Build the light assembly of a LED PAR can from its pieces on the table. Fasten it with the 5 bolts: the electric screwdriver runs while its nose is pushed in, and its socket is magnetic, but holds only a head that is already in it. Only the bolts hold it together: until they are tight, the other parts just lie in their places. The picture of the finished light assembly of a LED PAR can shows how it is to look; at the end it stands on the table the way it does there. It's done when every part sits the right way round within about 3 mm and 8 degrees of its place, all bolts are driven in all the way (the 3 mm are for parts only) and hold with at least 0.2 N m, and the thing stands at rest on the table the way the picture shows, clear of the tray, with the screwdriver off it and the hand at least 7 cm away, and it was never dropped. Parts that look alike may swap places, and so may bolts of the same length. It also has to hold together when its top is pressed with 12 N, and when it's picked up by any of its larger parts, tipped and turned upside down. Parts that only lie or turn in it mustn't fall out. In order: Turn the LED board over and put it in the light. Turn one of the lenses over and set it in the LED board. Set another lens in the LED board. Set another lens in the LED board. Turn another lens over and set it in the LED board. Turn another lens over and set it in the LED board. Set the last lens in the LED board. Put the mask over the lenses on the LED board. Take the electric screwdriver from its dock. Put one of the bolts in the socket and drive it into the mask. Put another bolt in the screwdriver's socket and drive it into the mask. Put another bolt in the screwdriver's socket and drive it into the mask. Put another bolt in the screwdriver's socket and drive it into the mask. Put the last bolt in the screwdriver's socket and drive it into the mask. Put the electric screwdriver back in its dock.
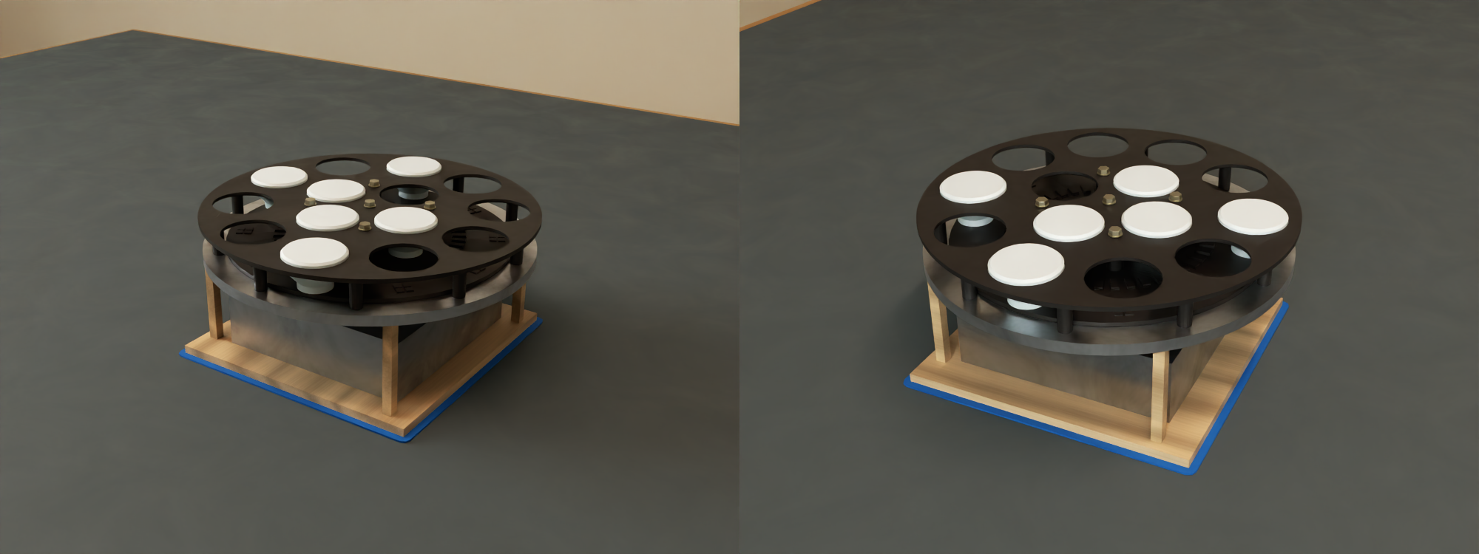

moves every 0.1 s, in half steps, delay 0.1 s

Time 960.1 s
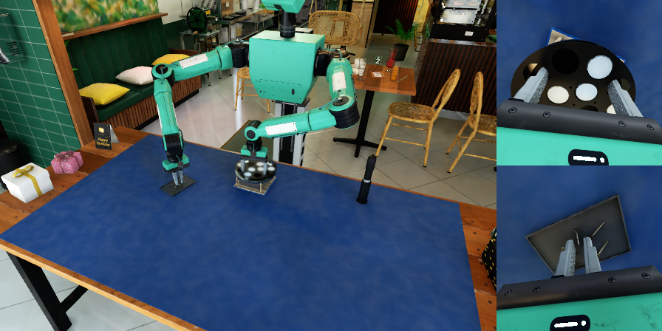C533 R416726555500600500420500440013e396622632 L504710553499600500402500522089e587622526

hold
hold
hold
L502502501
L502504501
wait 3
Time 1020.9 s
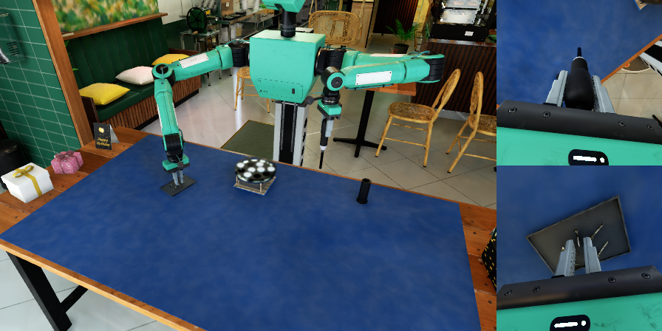C533 R416725554500600500420500440013e396622632 L569648532500600500478500598035e660586546

L396488512499494502500
L393488512e395468449
L394488510500496500500
L393490509499494502500
L394492510499494502500
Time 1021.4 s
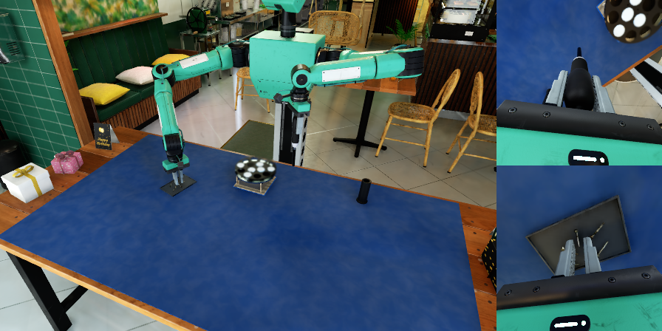C533 R416725555500600500420500440013e396622632 L540646535501600500473500596035e633579533

L394496510499496502500e389486475
L394496508500496500500
L395492506499494502500
L395490506499494502500
L397490507499496502500e393496499
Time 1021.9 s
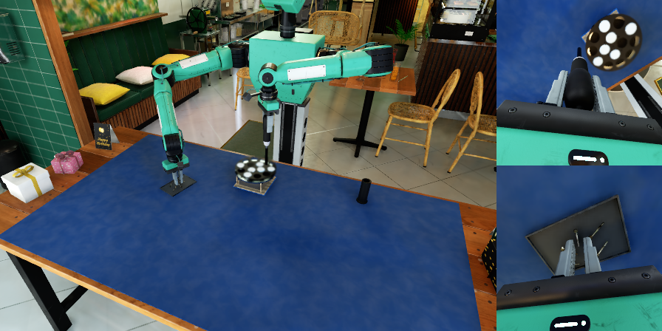C533 R416725555500600500420500440013e396622632 L512645536501600500469501595035e603576529

L396492509499496502500
L397494510499494502500
L397496510
L397498510500496503500
L400500510500494503500
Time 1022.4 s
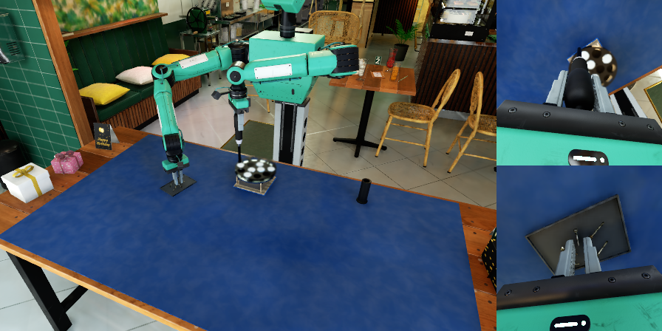C533 R416726555500600500420500440013e396622632 L483645539500600500465500594035e575577532

L408502509499494502500e406512528
L428502507
L451502504499498502500
L476500501
hold
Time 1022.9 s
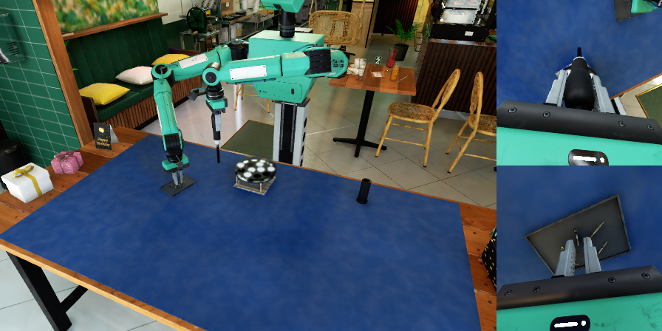C533 R416726555500600500420500440013e396622632 L465647541500600500462500593035e559580537

hold
hold
hold
hold
hold
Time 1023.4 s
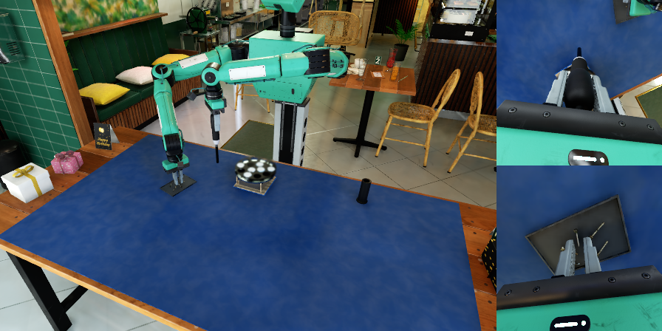C533 R416726555500600500420500440013e396622632 L465646540500600500462500593035e559580537

hold
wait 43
R504498501500500500496
R504500501500502500500
R506502499500504500500
R507502498500506500500
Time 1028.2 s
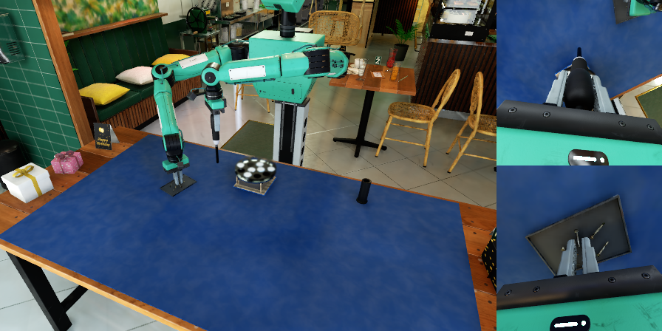C533 R416726555500600500420500440009e396622632 L466646540500600500462500593035e559580537

R507504498
R506506499499504502500
R504508501
R504508501
R503506500
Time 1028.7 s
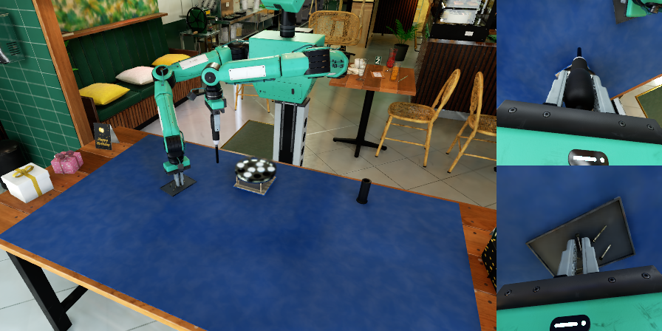C533 R417728554500600500418500443009e397624631 L466646540500600500462500593035e559580537

R503504502
R503502502
R503502502
R502498501
hold
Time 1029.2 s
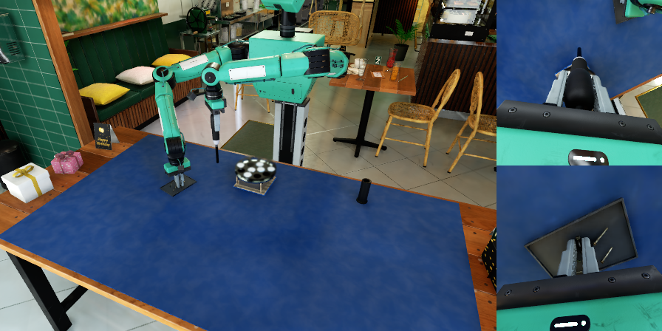C533 R417729554500600500418500443009e397624631 L466646540500600500462500593035e559580537

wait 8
R504498501500500500491
hold
hold
R502498501
hold
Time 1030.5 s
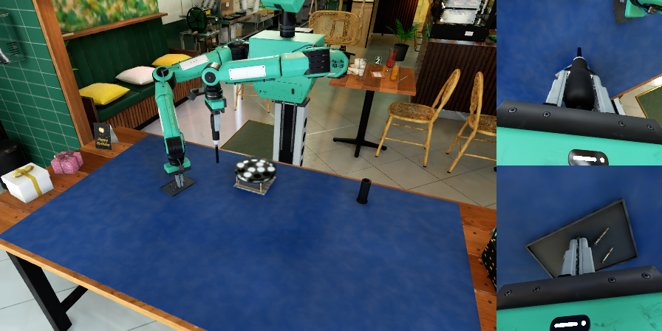C533 R417729554500600500418500443001e397624631 L466646540500600500462500593035e559580537

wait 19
R502494501
R503488500498500499500 L503498502
R506478499497498495500 L503502502
R512468497494494488500 L503510502
R519460495491492480500 L503516500
R526458493487488472500 L503520500
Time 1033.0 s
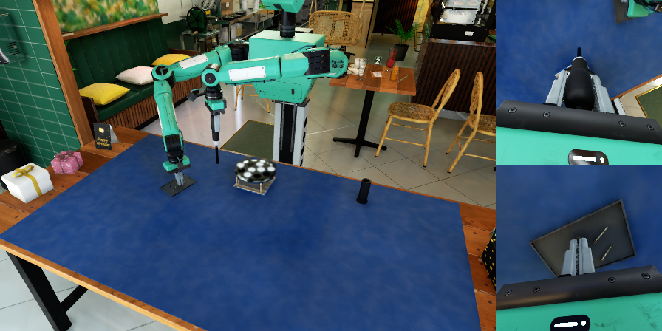C533 R419725553506600497419503441001e395623635 L465648540500600500462500593035e558581537

R535462492483486466500 L504518501
R537466492482486465500 L505512504
R540468491481488467500 L504504501
R544468489479488465500
R547470489478488467500
